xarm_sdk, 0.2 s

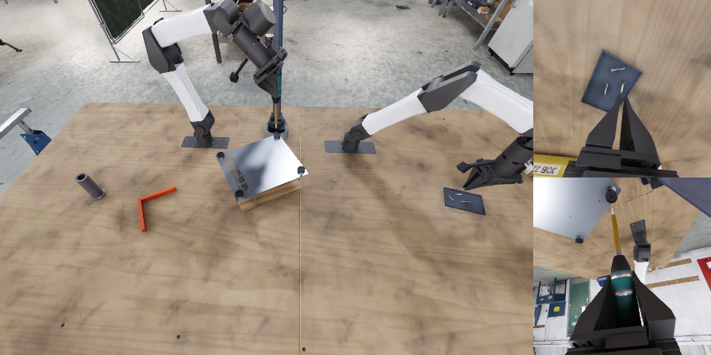R 108 4 278, 10 68 -73, -99 15 0, 33. L 277 638 50, 0 -1 -100, -100 -4 0, 8. Camera 806 51 719, -62 -8 -78, -8 100 -4
right.set_servo_cartesian([108.4, 3.7, 277.5, 179.9, 43.2, -98.6])
right.set_gripper_position(375)
left.set_servo_cartesian([277.5, 637.6, 49.5, -179.9, -0.5, -87.8])
left.set_gripper_position(91)

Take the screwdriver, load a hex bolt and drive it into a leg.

right.set_servo_cartesian([108.6, 4.2, 276.2, 179.9, 43.2, -98.9])
right.set_gripper_position(260)
left.set_servo_cartesian([277.5, 637.7, 46.9, -179.8, -0.4, -87.8])
left.set_gripper_position(89)
